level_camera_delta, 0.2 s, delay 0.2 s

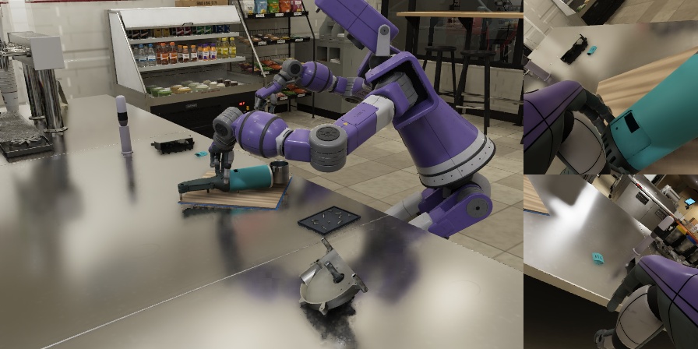R -2 451 1927, -13 99 1, -93 -12 -35, 16, tips 15 25 125, 15 69 125, 6 44 74, -10 40 66. L -131 514 1391, -9 100 -2, 30 1 -95, 56, tips 15 -9 125, 24 -83 125, 7 -77 125, -10 -43 56. Base. Camera 572, -1 34 94, 100 2 0

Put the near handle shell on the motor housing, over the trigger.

R500500500t500500500i500500500m500500500r500500499 L500502499500500500503t500502500i500499500m500499500r500500500 B500500500
